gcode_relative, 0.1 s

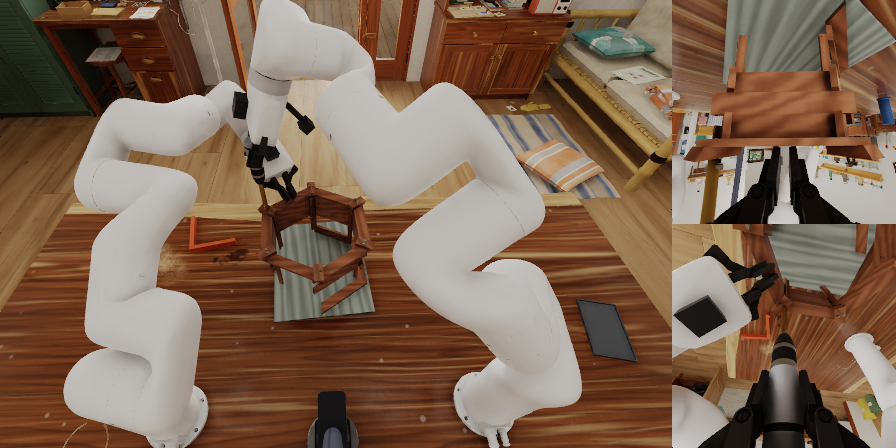R 480 148 370, -8 34 -94, -97 -25 -1, 30. L 533 102 200, -69 -47 -54, 56 -83 1, 10. Camera -83 -3 804, 64 -2 -77, -4 -100 0

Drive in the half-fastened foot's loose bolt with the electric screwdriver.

T1 G91 G1 X0.4 Y-0.2 Z5.8 A0.1 B0.1 C0.0 S0.3
T2 G91 G1 X0.0 Y0.0 Z0.0 A0.0 B0.0 C0.0 S10.4
